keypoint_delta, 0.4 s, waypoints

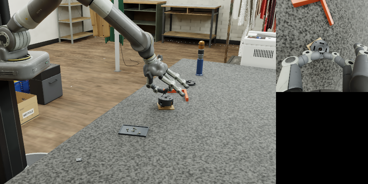R 131 496 1296, 40 90 15, 81 -28 -51, 6, tips 0 -17 158, 30 106 171, 0 12 160, -30 105 171. Base. Camera 1339, 0 36 93, 100 0 0

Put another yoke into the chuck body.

R507503508506498496496502503t500505497i500494503m500493496r500496502 B499500500
